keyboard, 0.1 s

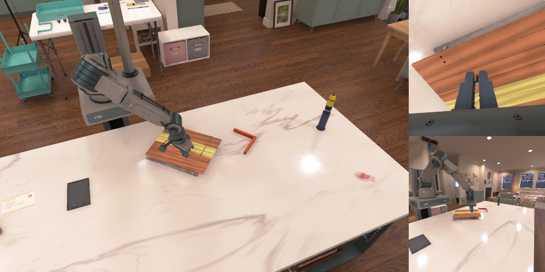R -100 960 846, 15 98 12, -74 3 67, 6. Base. Camera 1047, -1 70 71, 100 1 0

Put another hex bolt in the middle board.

> d14 f2 w4 i1 q1 l1 x6
